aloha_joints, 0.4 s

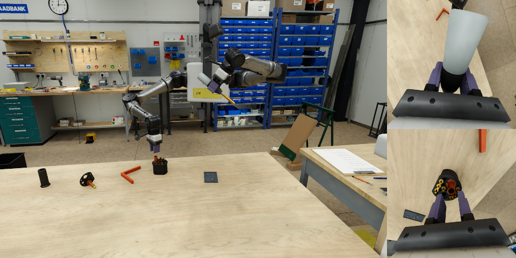R joints 60 48 -80 100 68 -82 -89, 501 -257 150, 0 0 -100, -63 -78 0, 28. L joints 102 33 -84 81 -55 81 -49, 574 92 533, -10 -57 -82, -98 18 0, 37. Torso joints 418. Base. Camera 1669 213 689, -93 -19 -32, -19 98 -1
[1.784, 0.569, -1.461, 1.406, -0.960, 1.416, -0.859, 0.40, 1.053, 0.831, -1.399, 1.738, 1.194, -1.423, -1.554, 0.30, 0.418, 0.000, 0.000, 0.000]

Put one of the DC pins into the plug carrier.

[1.785, 0.568, -1.460, 1.403, -0.958, 1.418, -0.860, 0.00, 1.056, 0.831, -1.396, 1.740, 1.199, -1.428, -1.554, 0.30, 0.418, 0.000, 0.000, 0.000]
